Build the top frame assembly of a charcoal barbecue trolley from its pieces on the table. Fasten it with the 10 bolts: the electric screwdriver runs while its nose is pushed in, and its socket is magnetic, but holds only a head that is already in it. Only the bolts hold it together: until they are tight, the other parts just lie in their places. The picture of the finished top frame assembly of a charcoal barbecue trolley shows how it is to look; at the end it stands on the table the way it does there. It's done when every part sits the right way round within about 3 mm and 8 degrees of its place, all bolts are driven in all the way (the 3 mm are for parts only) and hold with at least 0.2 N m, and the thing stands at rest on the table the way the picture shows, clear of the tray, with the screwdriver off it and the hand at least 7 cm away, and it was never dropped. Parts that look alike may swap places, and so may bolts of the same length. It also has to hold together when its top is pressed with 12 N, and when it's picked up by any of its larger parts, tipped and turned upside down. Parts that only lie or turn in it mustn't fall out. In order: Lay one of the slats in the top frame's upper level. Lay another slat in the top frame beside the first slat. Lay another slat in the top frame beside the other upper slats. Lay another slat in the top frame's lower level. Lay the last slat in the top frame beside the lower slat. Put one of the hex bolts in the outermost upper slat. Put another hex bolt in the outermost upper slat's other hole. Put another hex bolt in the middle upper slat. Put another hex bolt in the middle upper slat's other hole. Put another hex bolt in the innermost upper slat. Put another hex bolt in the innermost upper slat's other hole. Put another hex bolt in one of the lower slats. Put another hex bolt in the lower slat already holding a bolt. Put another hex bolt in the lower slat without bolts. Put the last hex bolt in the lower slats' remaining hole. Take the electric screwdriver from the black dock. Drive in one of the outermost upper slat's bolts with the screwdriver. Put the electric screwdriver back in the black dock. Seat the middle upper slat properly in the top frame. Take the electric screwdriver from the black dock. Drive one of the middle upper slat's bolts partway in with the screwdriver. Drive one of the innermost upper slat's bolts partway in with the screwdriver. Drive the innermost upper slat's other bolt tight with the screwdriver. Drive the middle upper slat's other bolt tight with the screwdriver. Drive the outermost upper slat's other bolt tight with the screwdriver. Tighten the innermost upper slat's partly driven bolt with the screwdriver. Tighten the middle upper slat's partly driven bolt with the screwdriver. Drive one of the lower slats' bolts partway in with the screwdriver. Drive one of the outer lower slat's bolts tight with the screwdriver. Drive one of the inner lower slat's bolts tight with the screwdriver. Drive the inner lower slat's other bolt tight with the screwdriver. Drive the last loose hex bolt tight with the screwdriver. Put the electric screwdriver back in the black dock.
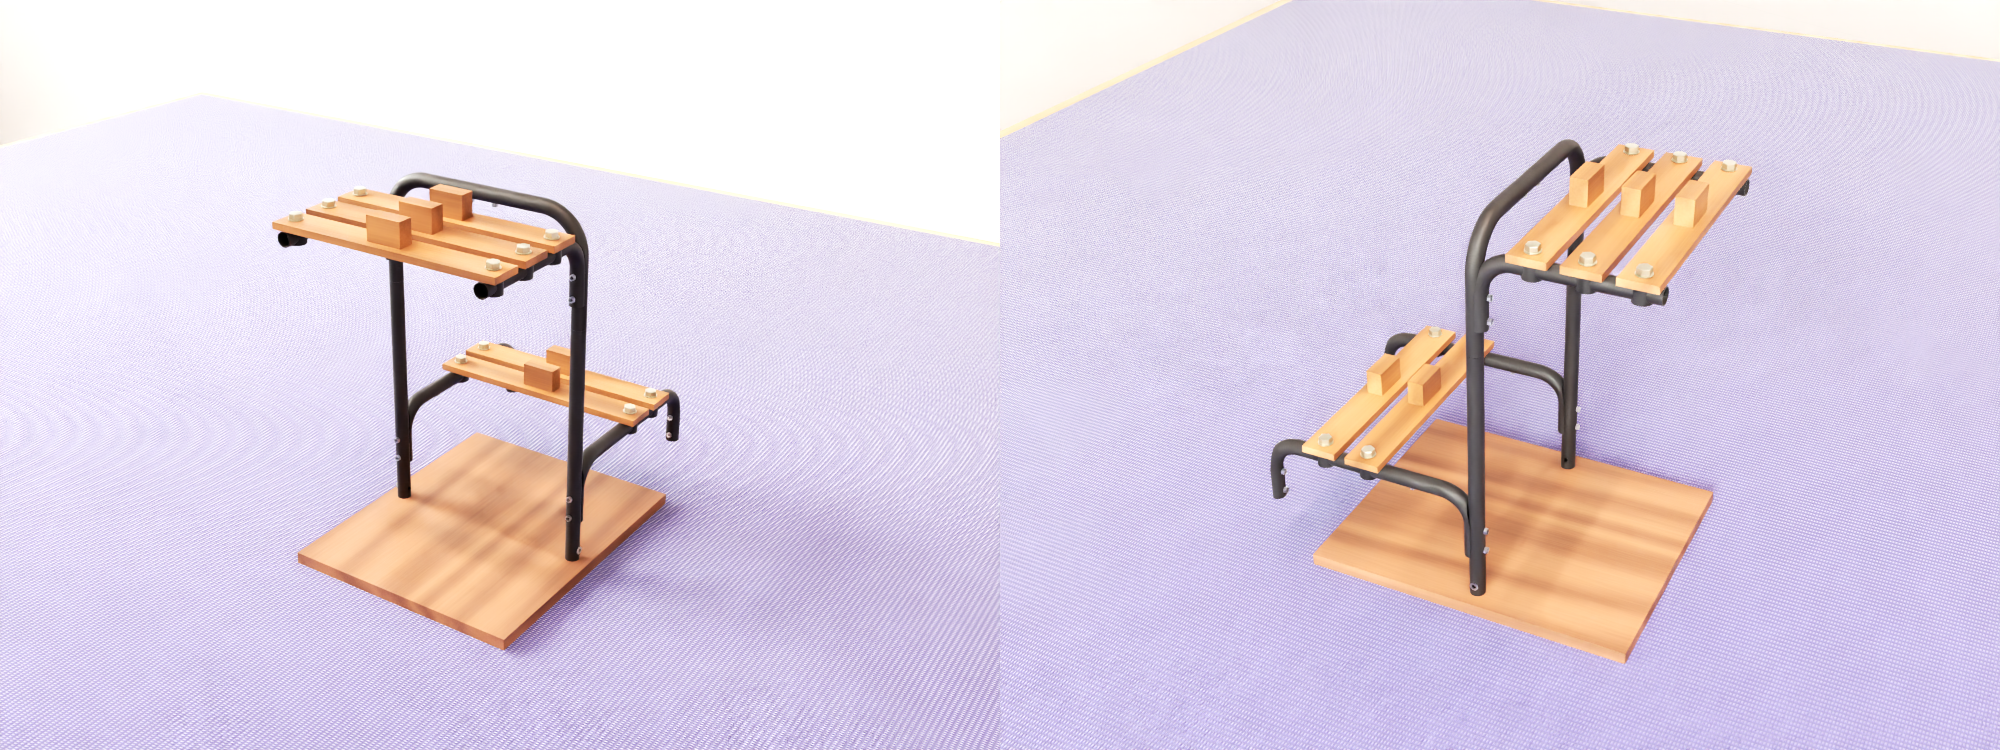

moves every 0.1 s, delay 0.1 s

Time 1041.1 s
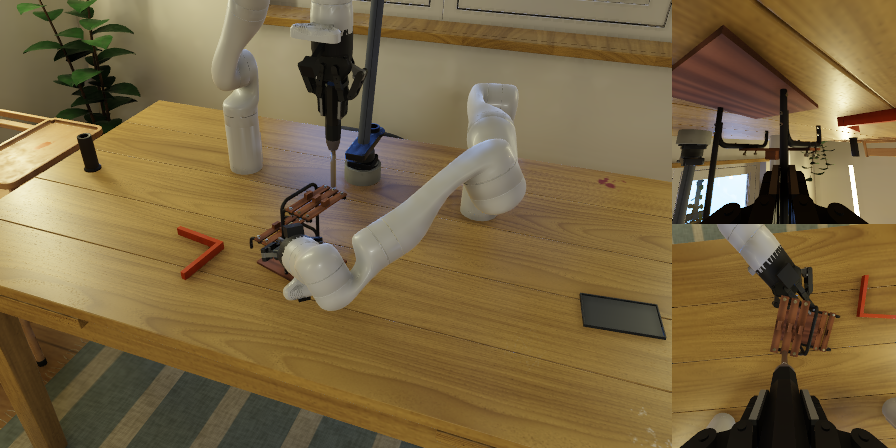C534 R501611513500600496413502549031e470538586 L472680496470541586405497468006e565619461

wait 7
R500500500
R500501500
R500503500
R500504500
R501505500
R500507500
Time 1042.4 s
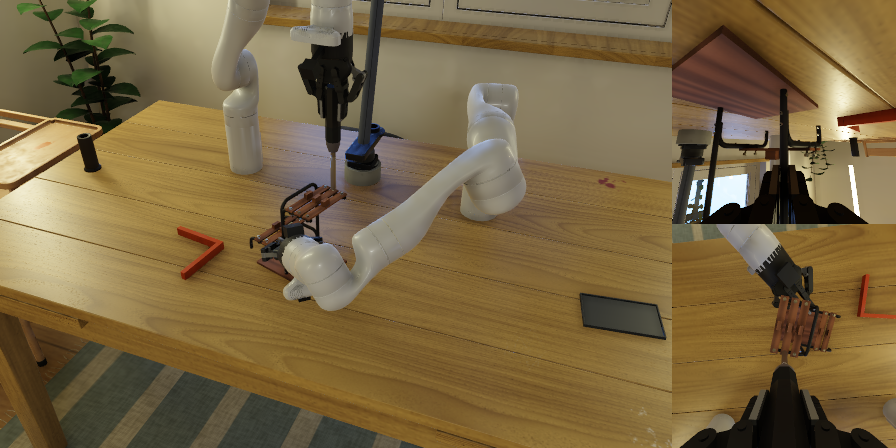C534 R501613513500600496413502549031e470538586 L472680496470541586405497468006e565619461

R500508500
R500509500
R500508500
hold
hold
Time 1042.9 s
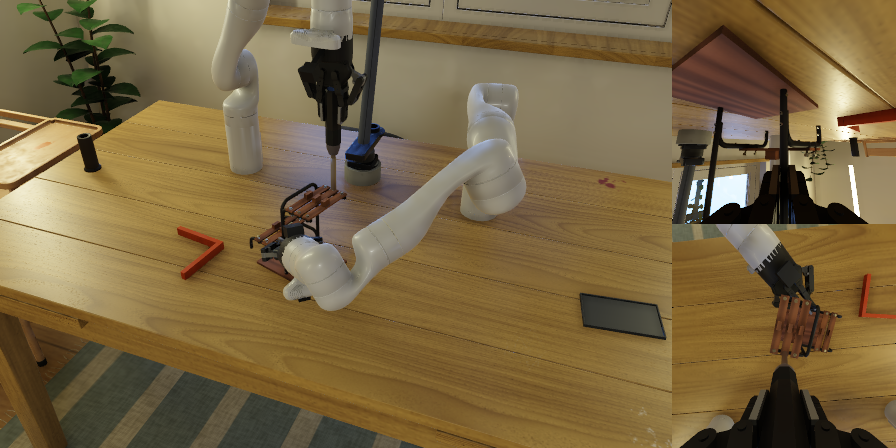C534 R501614513500600496413502549031e470538586 L472680496470541586405497468006e565619461

hold
R500506500
hold
R500506500
hold
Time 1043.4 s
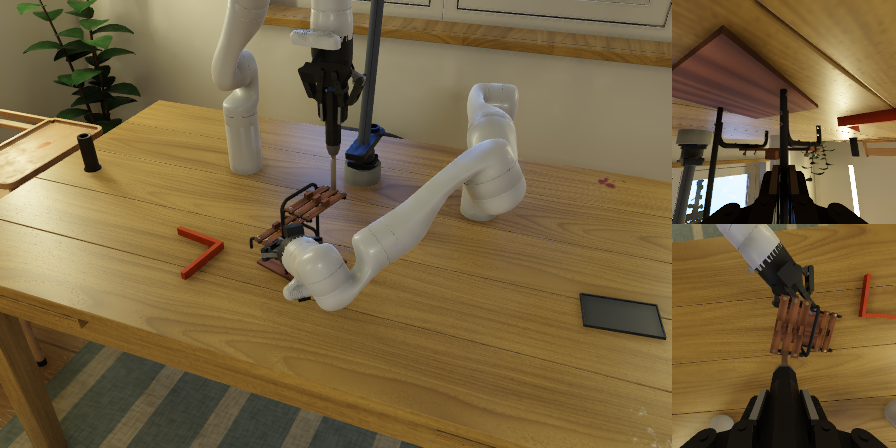C534 R501614513500600496413502549031e470538586 L472680496470541586405497468006e565619461

R500506500
hold
hold
R500506500
hold
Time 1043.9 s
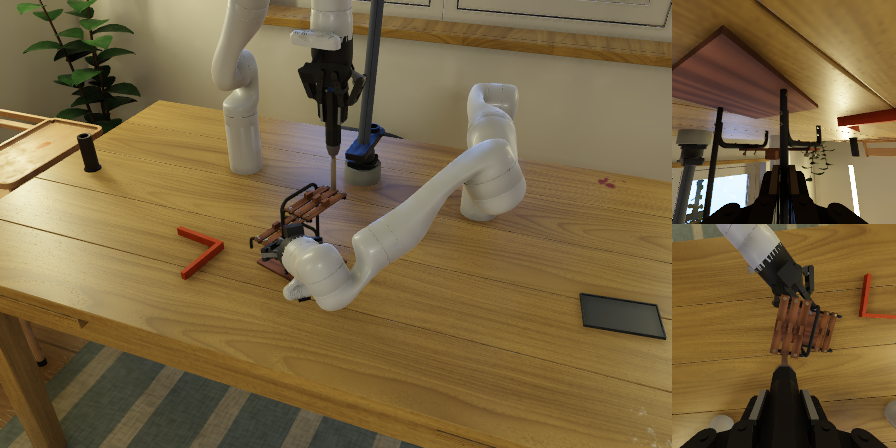C534 R501614513500600496413502549031e470538586 L472680496470541586405497468006e565619461

hold
hold
hold
hold
hold
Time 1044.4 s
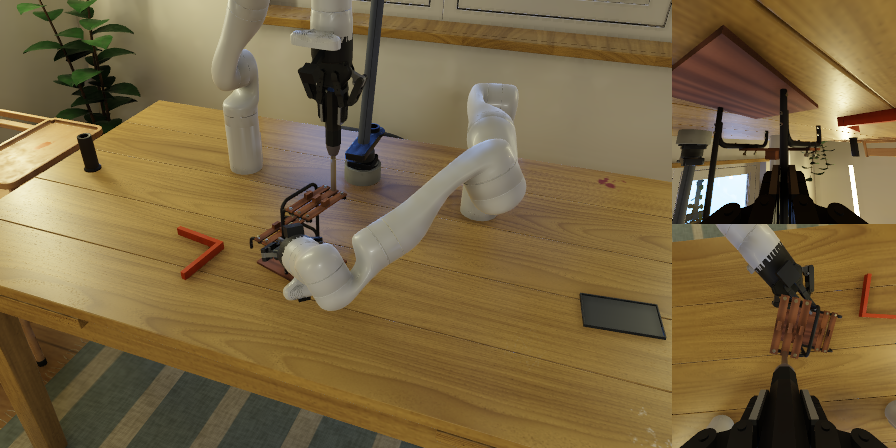C534 R501614513500600496413502549031e470538586 L472680496470541586405497468006e565619461

hold
hold
R500503500
R500501500
R500500500
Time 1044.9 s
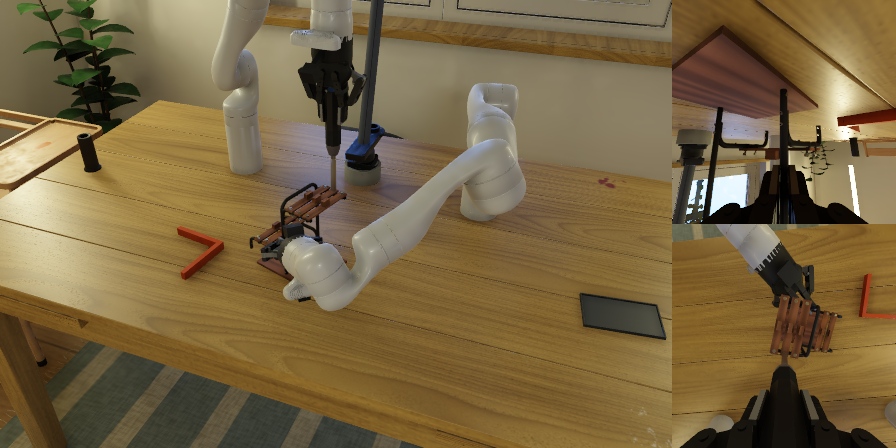C534 R501614513500600496413502549031e470538586 L472680496470541586405497468006e565619461

R500500500
hold
hold
hold
hold
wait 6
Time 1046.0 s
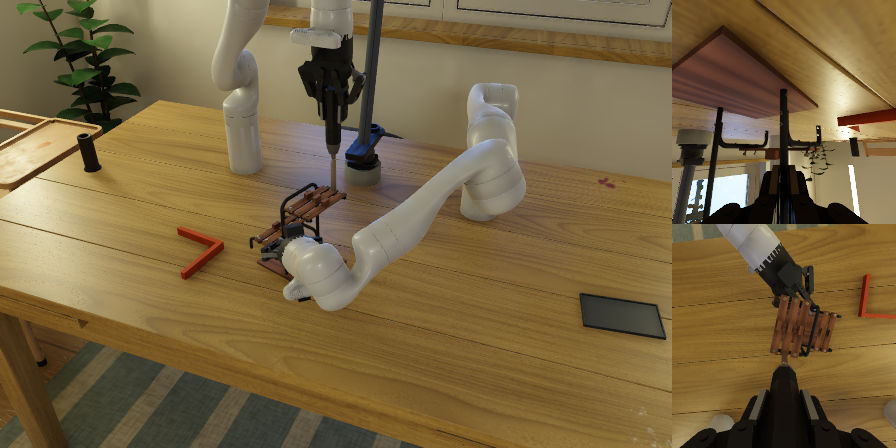C534 R501614513500600496413502549031e470538586 L472680496470541586405497468006e565619461

hold
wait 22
R500500500
R500497500
R500493500
R500489500
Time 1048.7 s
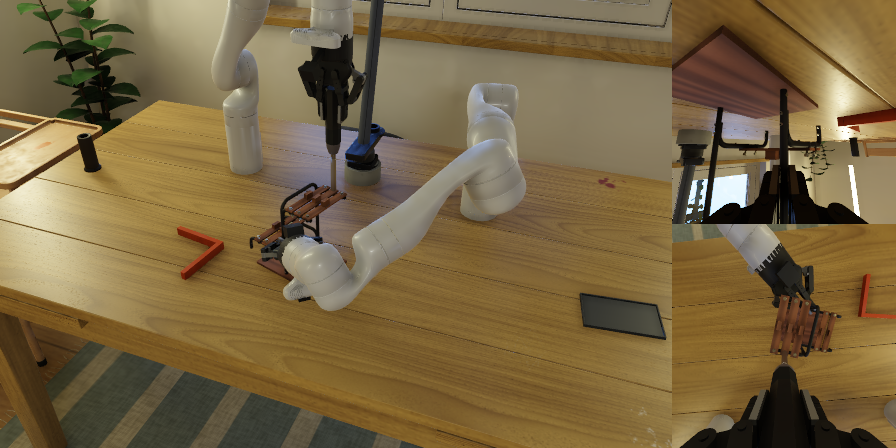C534 R501614513500600496413502549031e470538586 L472680496470541586405497468006e565619461

R501485500
R502490498
R504495496
R509500492
R512505491
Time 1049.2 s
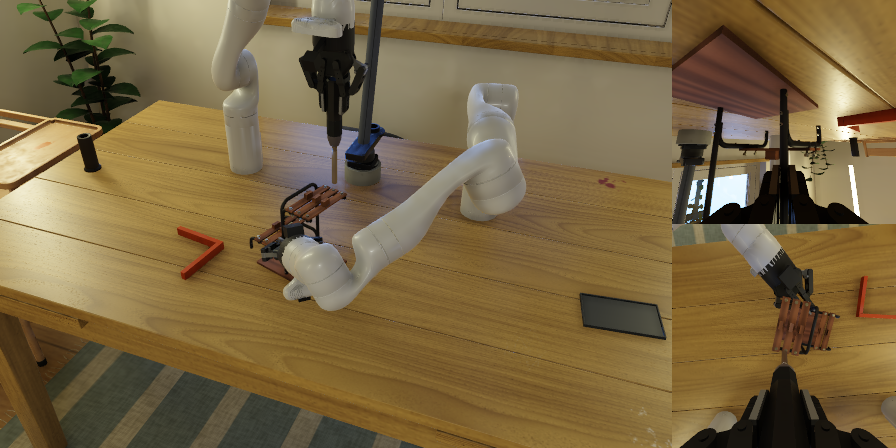C534 R502609512500600496413502549031e471538584 L472680496470541586405497468006e565619461

R509508494
R503507497
hold
hold
hold
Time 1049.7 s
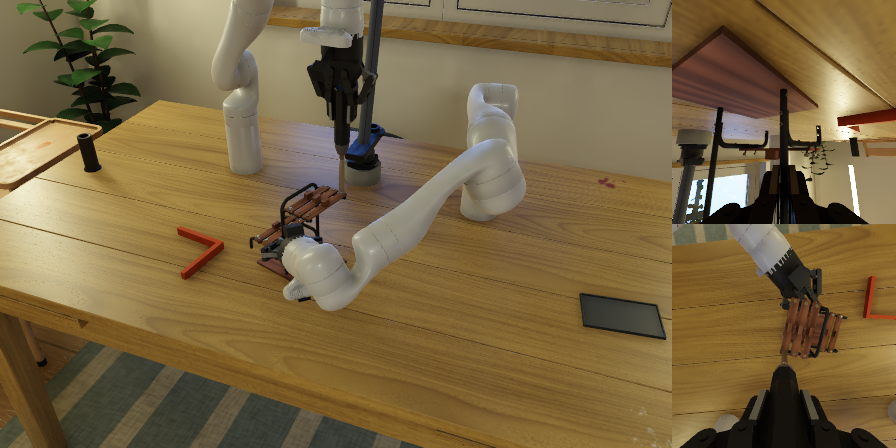C534 R506612509500600496413502549031e473541581 L472680496470541586405497468006e565619461

hold
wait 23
R500500500
R500501500
R500502500
R500503500
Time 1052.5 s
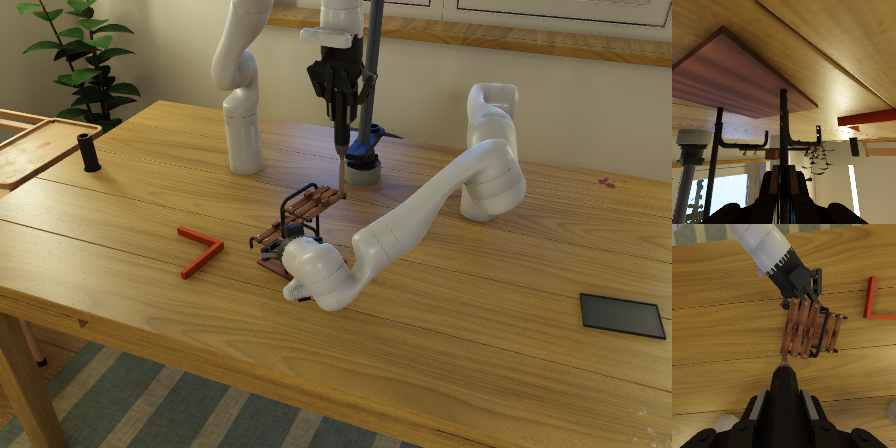C534 R506612510500600496413502549031e473541581 L472680496470541586405497468006e565619461

R500504500
R500505500
R500507500
R500509500
R500507500
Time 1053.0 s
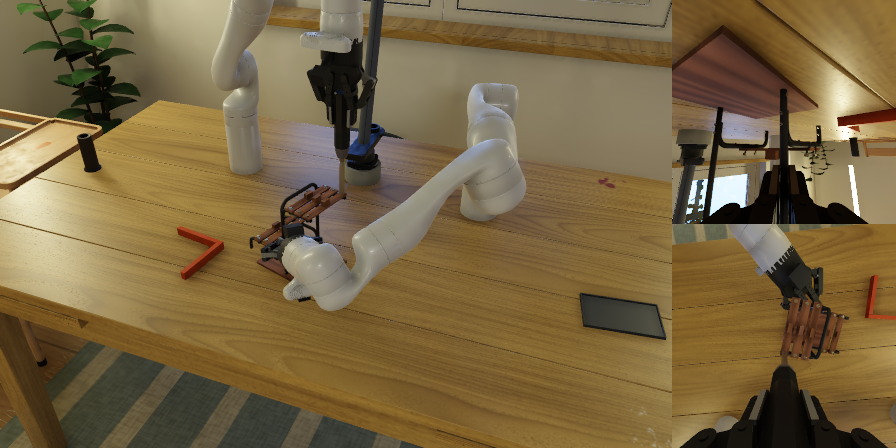C534 R506614509500600496413502549031e473540582 L472680496470541586405497468006e565619461

hold
hold
hold
hold
hold
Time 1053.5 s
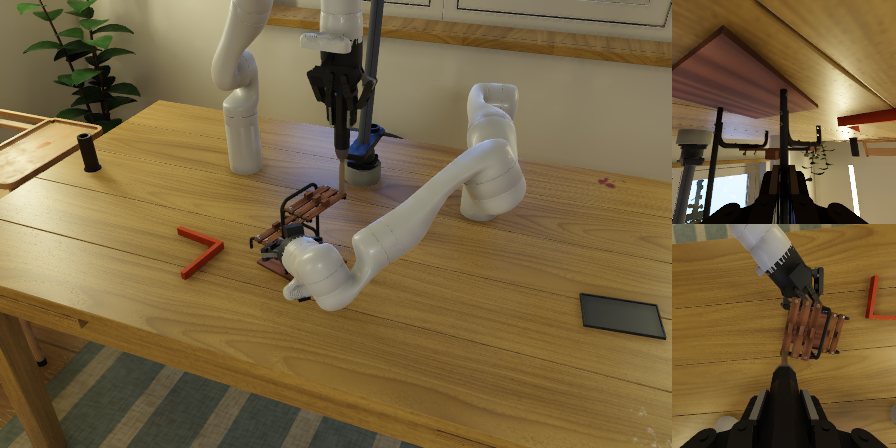C534 R506615509500600496413502549031e473540582 L472680496470541586405497468006e565619461

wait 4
R500504500
R500502500
R500501500
R501500500
hold
R500501500
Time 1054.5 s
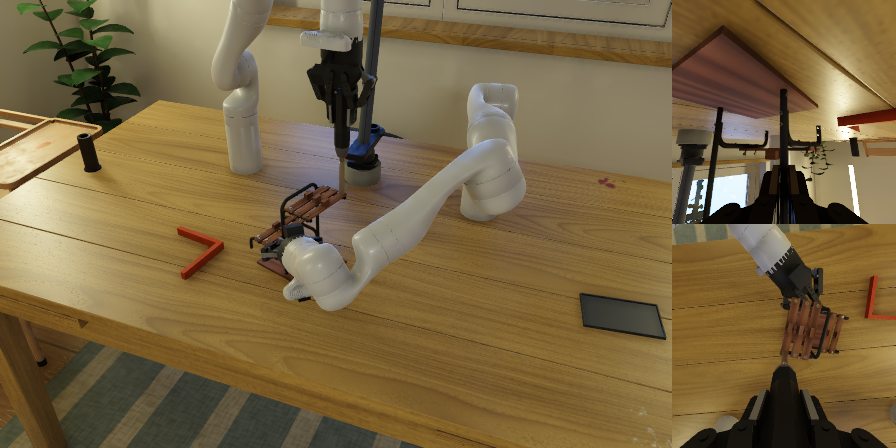C534 R506614509500600496413502549031e473541582 L472680496470541586405497468006e565619461

hold
hold
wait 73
R500500500
R500497500
R500493500
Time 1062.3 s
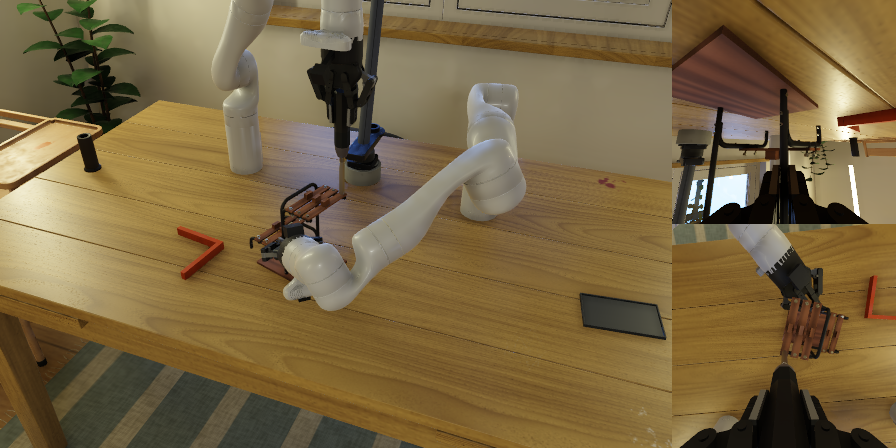C534 R506614509500600496413502549031e473541582 L472680496470541586405497468006e565619461

R500488500
R500485502
R501491504
R501496510
R501499522
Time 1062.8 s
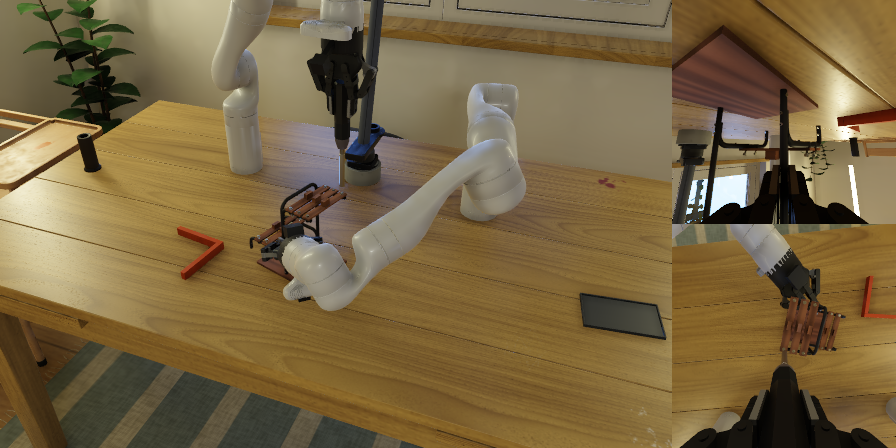C534 R506610510500600496413502549031e473540582 L472680496470541586405497468006e565619461

R501503533
R499510542e487483538
R493515542
R482524530
R473531517
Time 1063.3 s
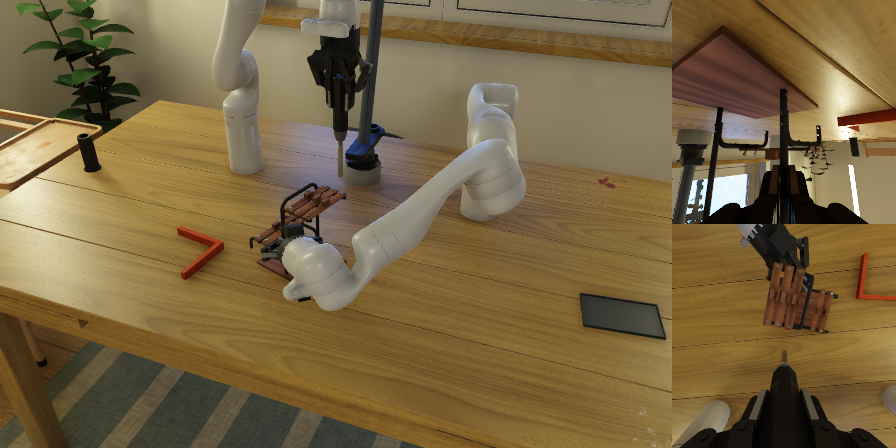C534 R505614528500600495413502549031e466533598 L472680496470541586405497468006e565619461

R467535506
R466532500 L501508500
R469529497
R475524498
R483516499
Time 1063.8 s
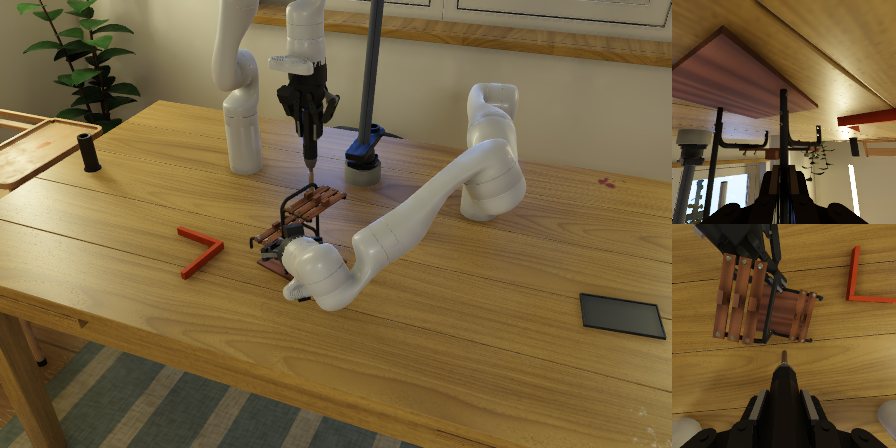C534 R488633531500600496413502549031e459530601 L472680496470541586405497468006e565619461

R490508499
R496502499
R498500500
hold
hold
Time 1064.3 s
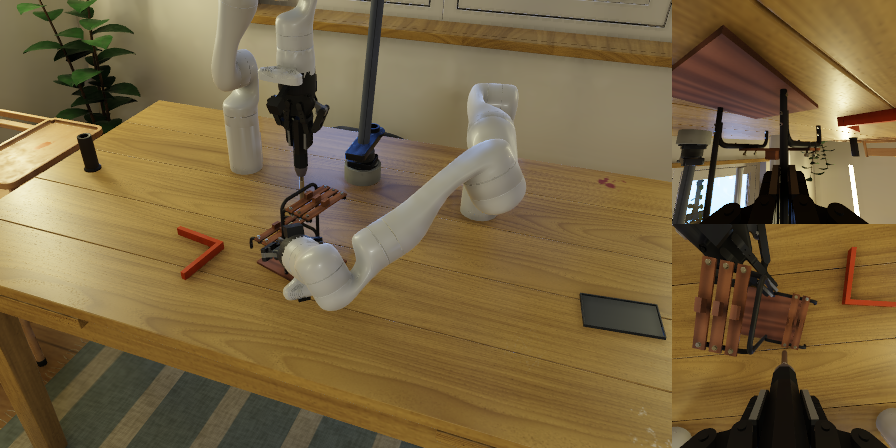C534 R484637531500600496413502549031e458530601 L472680496470541586405497468006e565619461

hold
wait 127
R499501497
R497504493
R496507493
R498509495
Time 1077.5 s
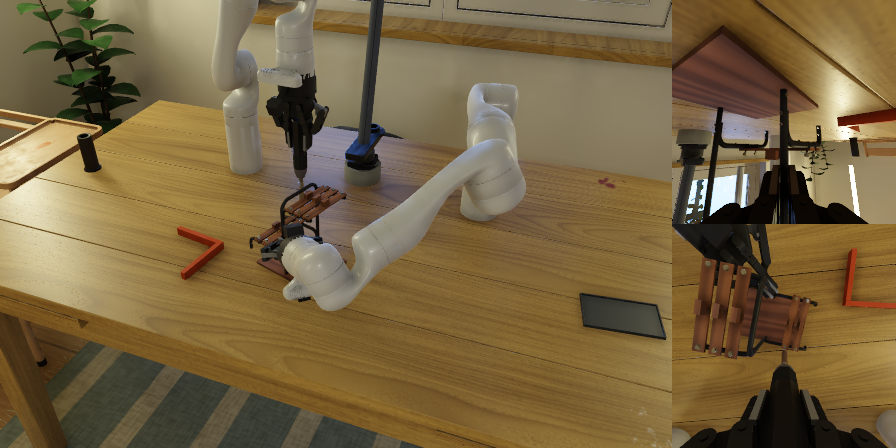C534 R483637530500600496413502549031e458530600 L472680496470541586405497468006e565619461

R499507498
hold
R500499500
hold
hold
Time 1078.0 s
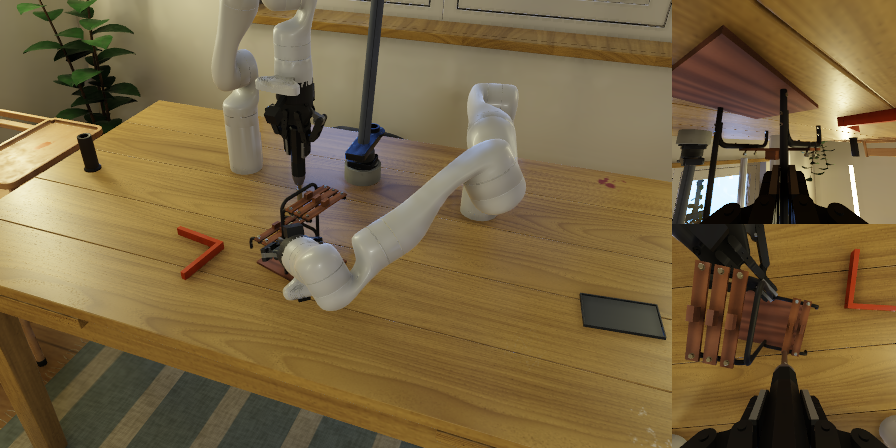C534 R482640529500600496413502549031e459531598 L472680496470541586405497468006e565619461

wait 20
R500500500
R500502499
R500504498501500500500
hold
hold
hold
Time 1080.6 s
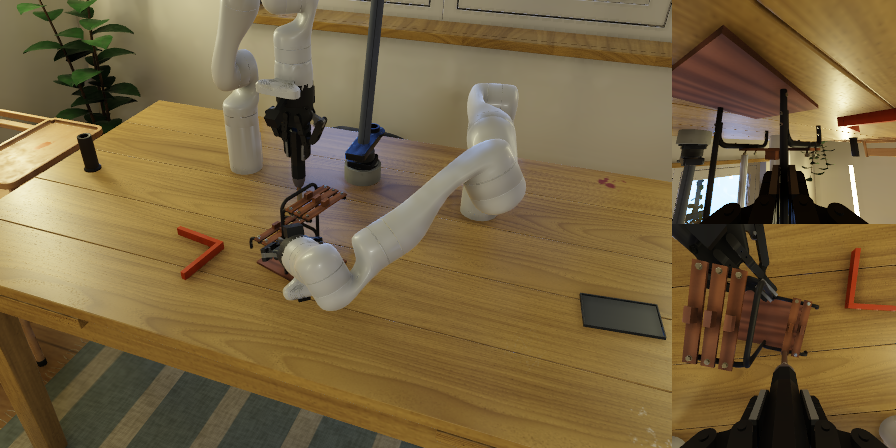C534 R483641528499600497413501549031e460531597 L472680496470541586405497468006e565619461

hold
hold
hold
hold
hold
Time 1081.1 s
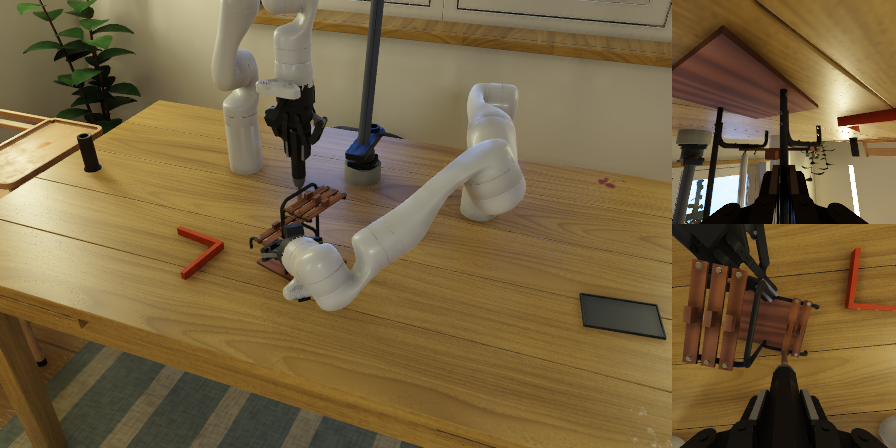C534 R482641528499600497413501549031e460531597 L472680496470541586405497468006e565619461

hold
hold
hold
hold
hold
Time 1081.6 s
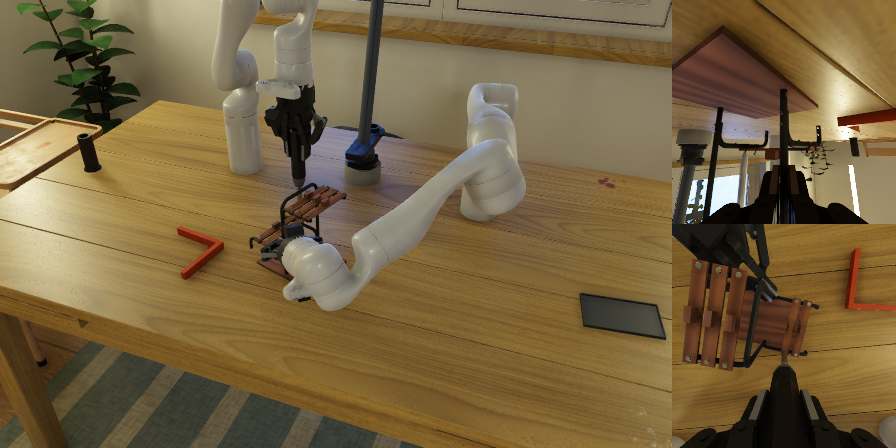C534 R482641528499600497413501549031e460531597 L472680496470541586405497468006e565619461

hold
hold
hold
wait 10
R500500501
R499500503499500500500
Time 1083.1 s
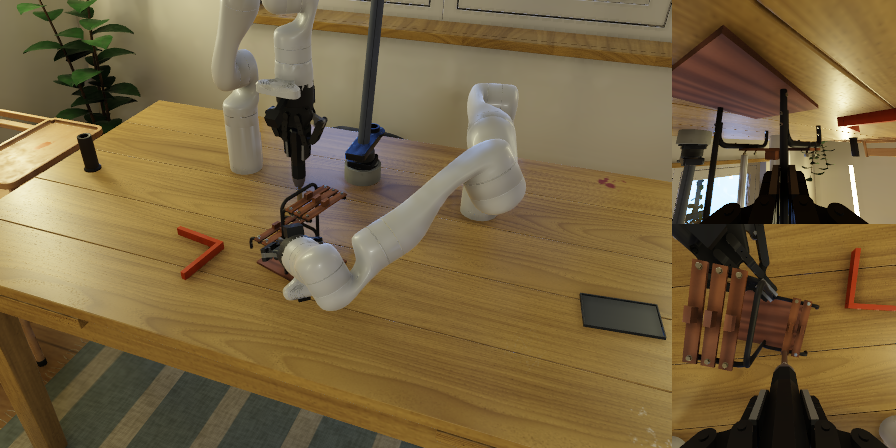C534 R482641528499600497413501549031e460531597 L472680496470541586405497468006e565619461

R499500504498500500500
R499500502
hold
hold
hold
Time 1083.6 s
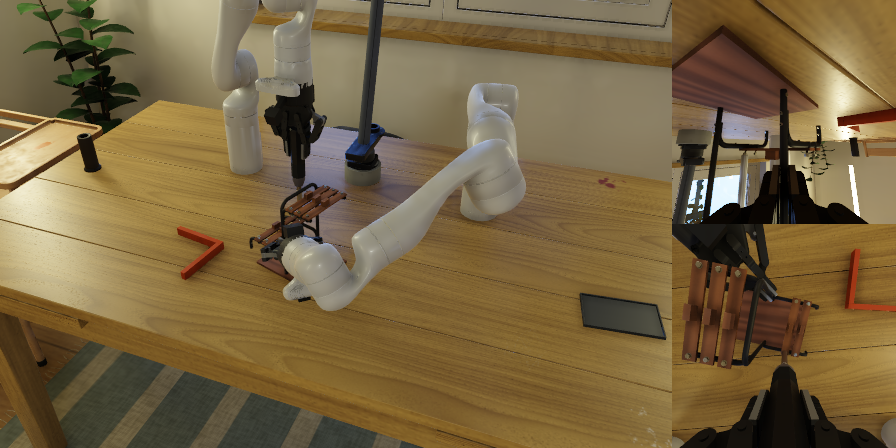C534 R482641529500600495413502549031e459530599 L472680496470541586405497468006e565619461

hold
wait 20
R499500500500500500500
R497500500500500499500
hold
hold
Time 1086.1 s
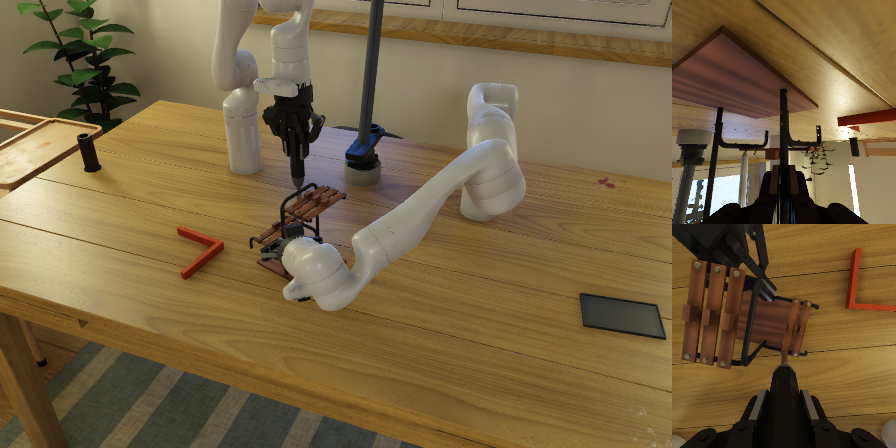C534 R481641529501600495413504549031e458530599 L472680496470541586405497468006e565619461

hold
hold
hold
hold
hold
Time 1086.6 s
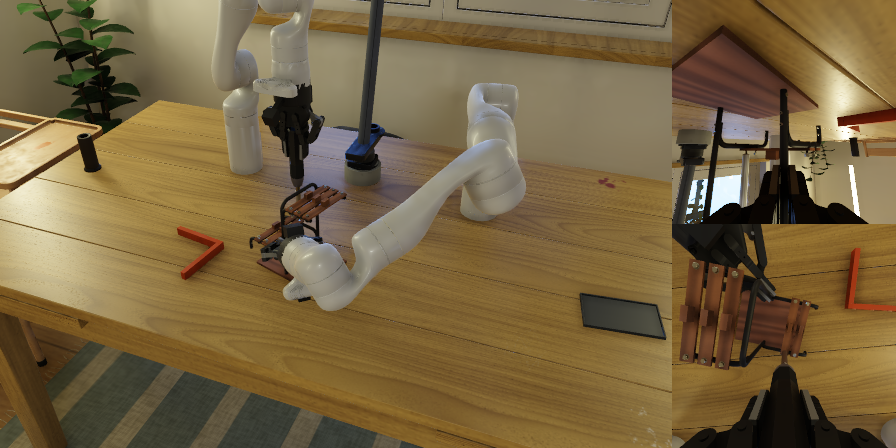C534 R481642529501600495413503549031e458530599 L472680496470541586405497468006e565619461

hold
hold
hold
hold
hold
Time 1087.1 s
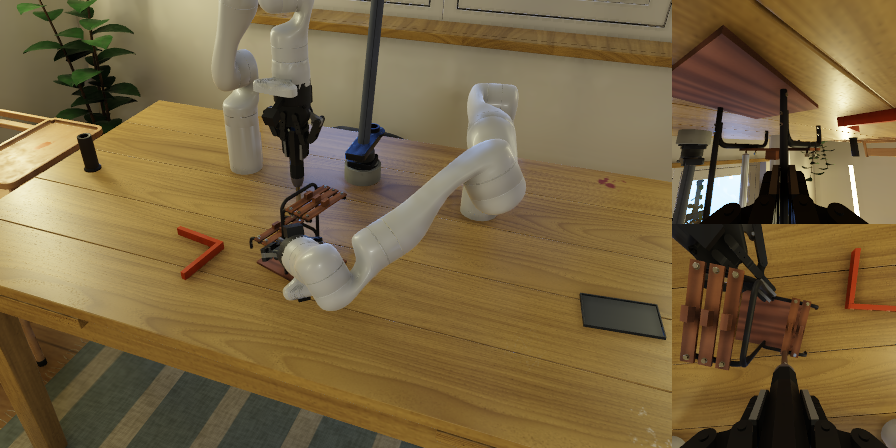C534 R481642529501600495413503549031e458530599 L472680496470541586405497468006e565619461

hold
hold
hold
hold
hold
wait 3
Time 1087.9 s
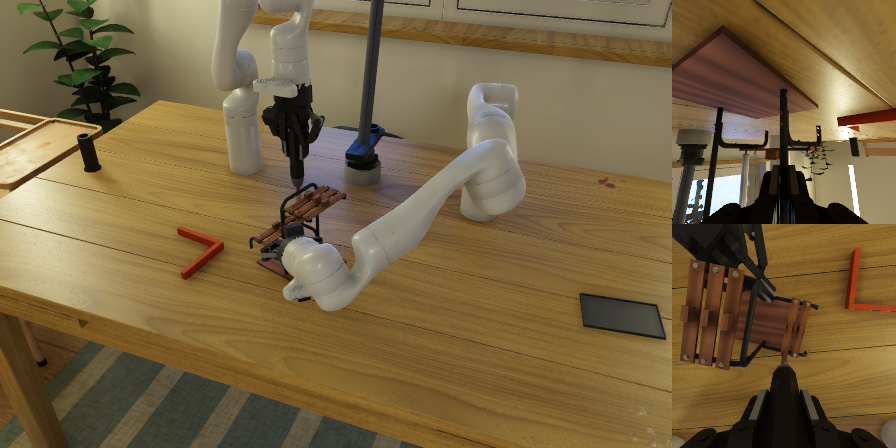C534 R481642529501600495413503549031e458530599 L472680496470541586405497468006e565619461

hold
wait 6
R501501500
R502504500500500501500
R502506500
R501508501
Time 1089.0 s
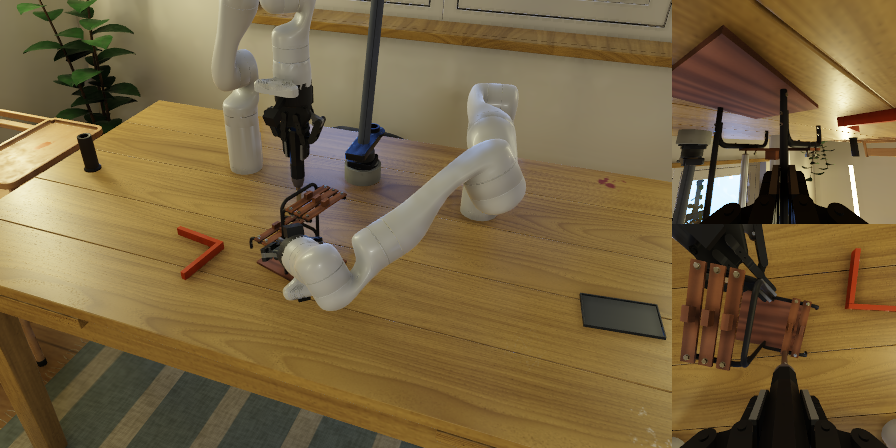C534 R482642529500600495413502549031e459530599 L472680496470541586405497468006e565619461

R499507501
hold
hold
hold
hold
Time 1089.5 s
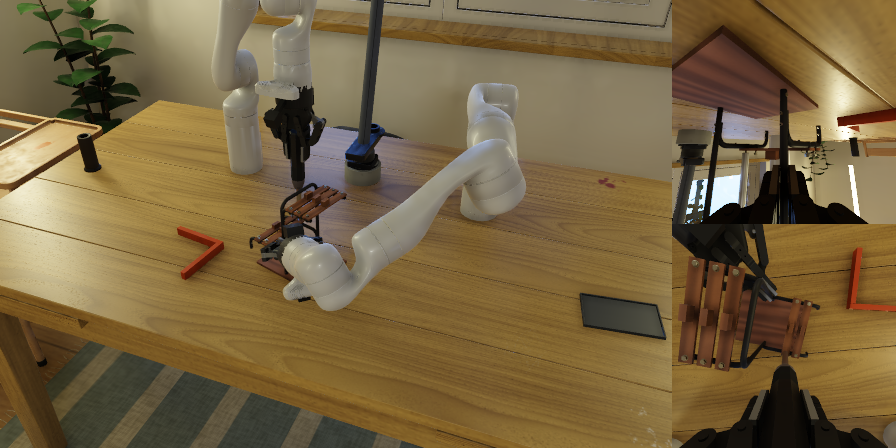C534 R482643529500600494413503549031e459531598 L472680496470541586405497468006e565619461

hold
hold
R499504501
R500501501
R501498501
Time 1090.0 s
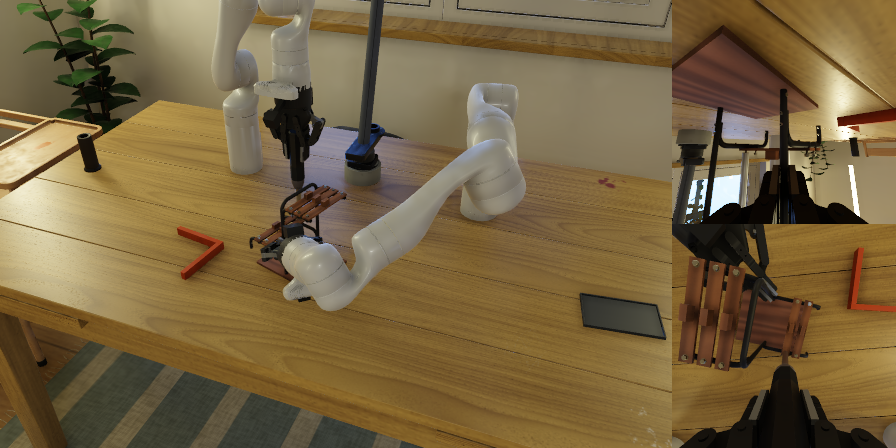C534 R482643529501600494413504549031e459530599 L472680496470541586405497468006e565619461

R499499500
hold
hold
hold
hold
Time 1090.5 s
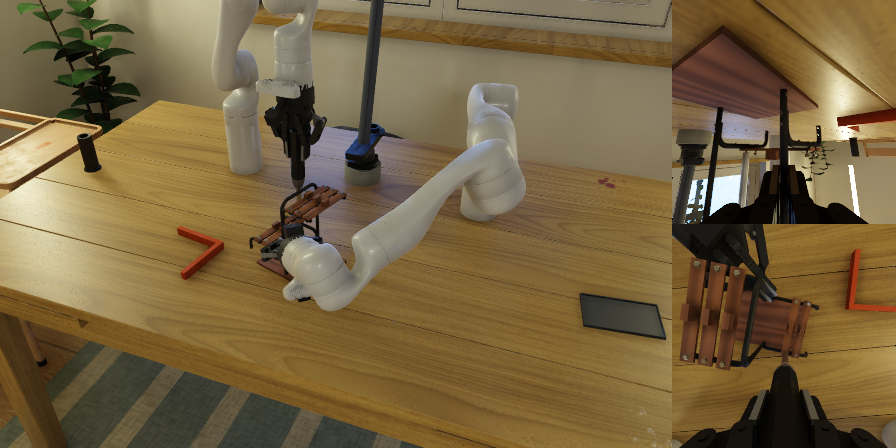C534 R482642529499600494413502549031e459530599 L472680496470541586405497468006e565619461

hold
hold
hold
hold
hold
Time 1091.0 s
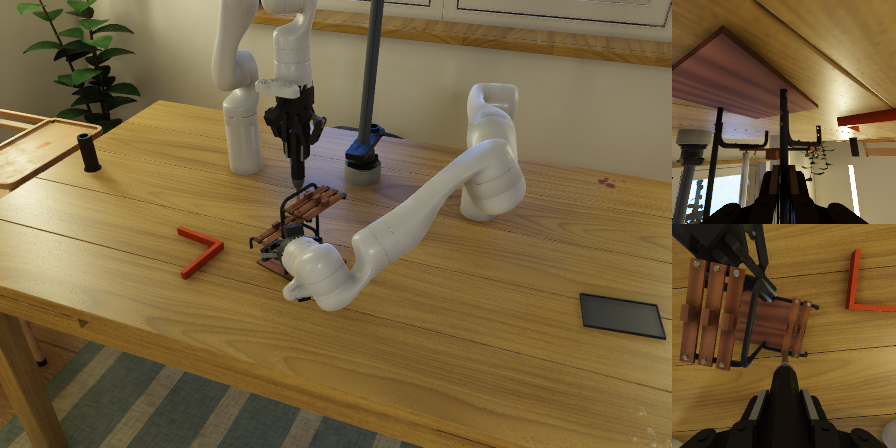C534 R482642529500600494413503549031e459530599 L472680496470541586405497468006e565619461

hold
hold
hold
hold
hold
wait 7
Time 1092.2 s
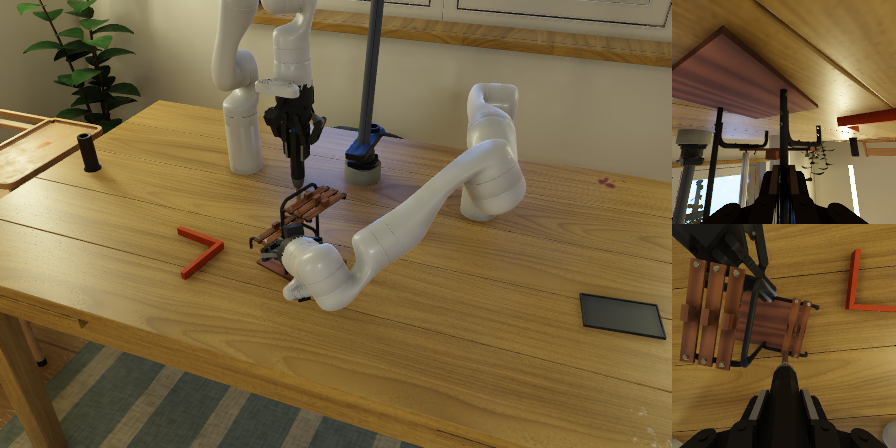C534 R482642529500600494413503549031e459530599 L472680496469541586405497468006e565619461

hold
hold
hold
hold
hold
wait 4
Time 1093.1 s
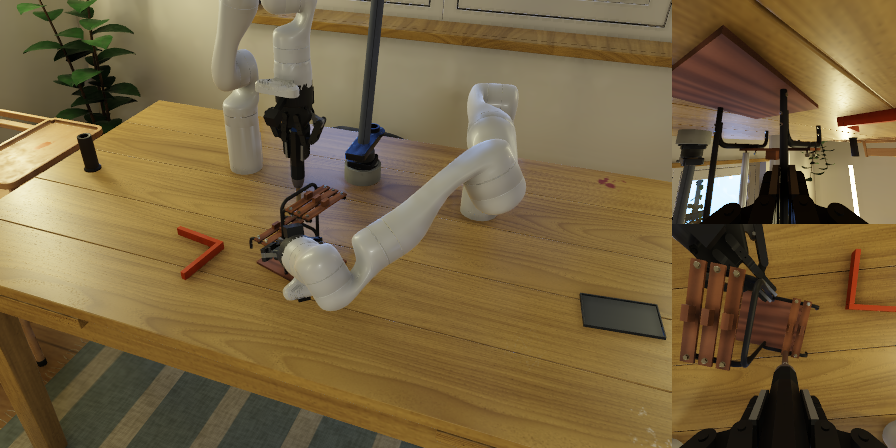C534 R482642529500600494413503549031e459530599 L472680496469541586405497468006e565619461

hold
R500500500
R500498500
R500494500
R500490500
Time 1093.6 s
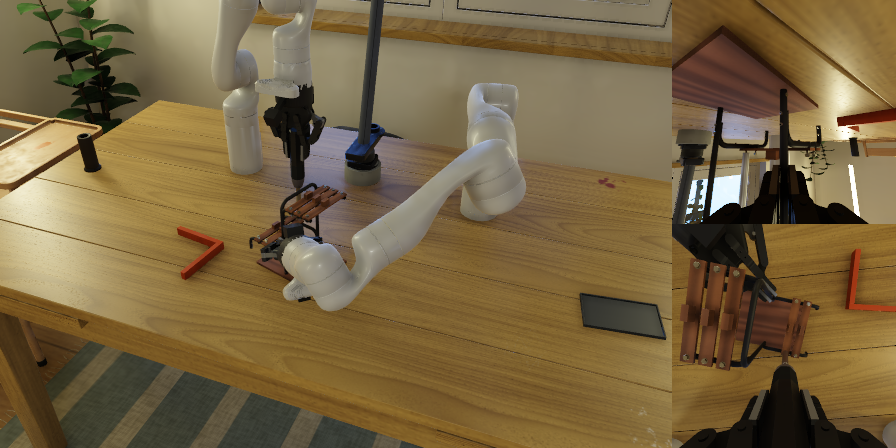C534 R482642529500600494413503549031e459530599 L472680496469541586405497468006e565619461

R499487500
R499490500
R496493503501500500500
R492497506
R488501508
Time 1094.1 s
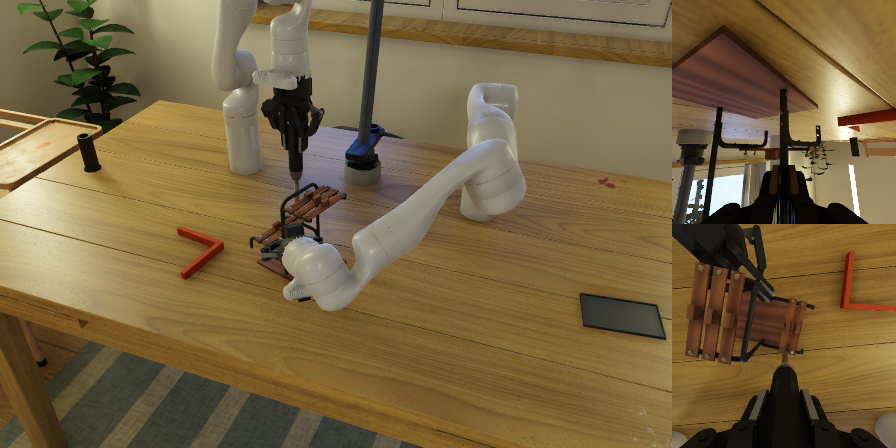C534 R481638530500600495413502549031e457530600 L472680496470541586405497468006e565619461

R491506506
R496507503
R499505501
hold
hold
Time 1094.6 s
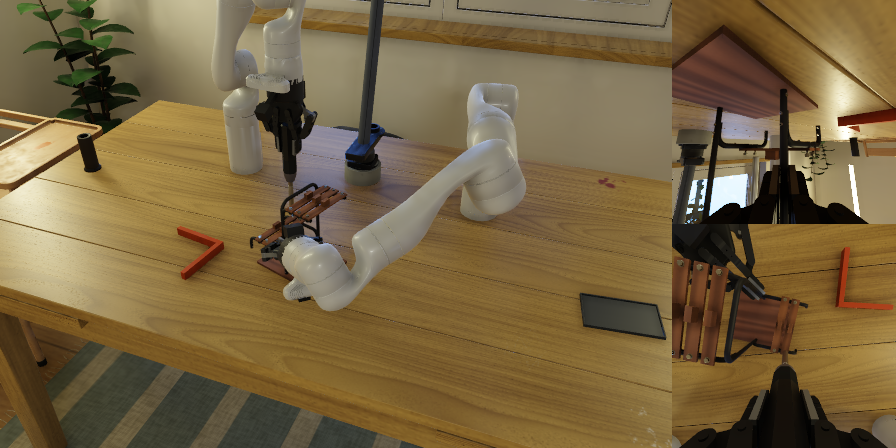C534 R478640532500600495413502549031e455529601 L472680496470541586405497468006e565619461

hold
hold
hold
hold
hold
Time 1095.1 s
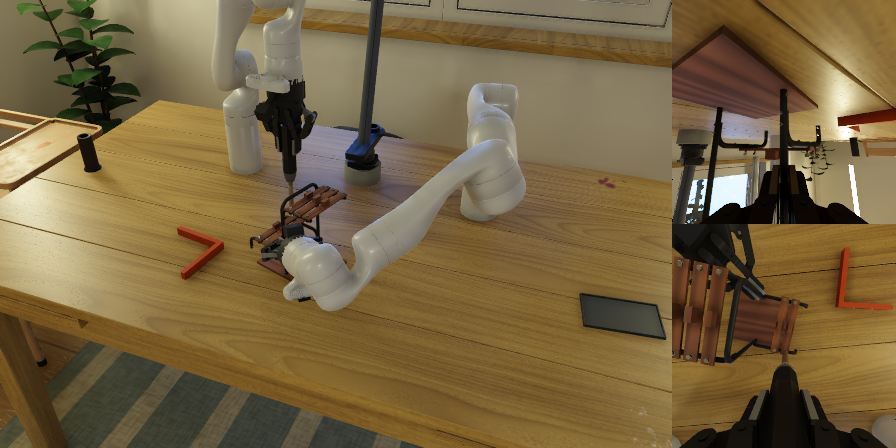C534 R478640532500600495413502549031e455529601 L472680496470541586405497468006e565619461

hold
hold
hold
hold
hold
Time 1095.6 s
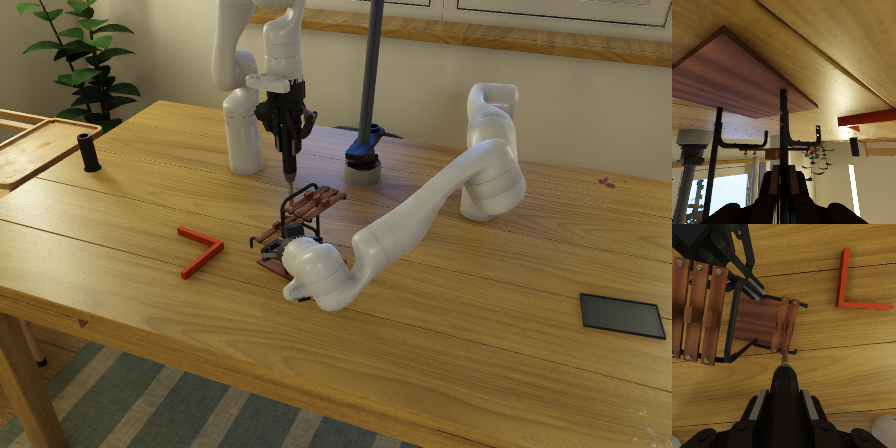C534 R478640532500600495413502549031e455529601 L472680496470541586405497468006e565619461

hold
hold
hold
hold
hold
